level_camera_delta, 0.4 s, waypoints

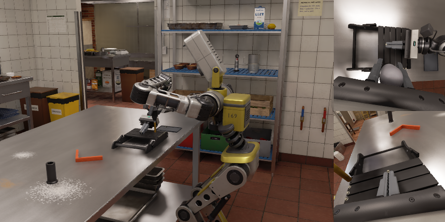R -148 598 1901, -40 47 -79, -89 0 45, 2. L -81 463 1851, -33 90 30, 55 -8 83, 34. Base. Camera 653, 0 24 97, 100 1 0

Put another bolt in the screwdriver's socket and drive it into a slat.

R500503500502499500498 L437497495520500490490 B500500500
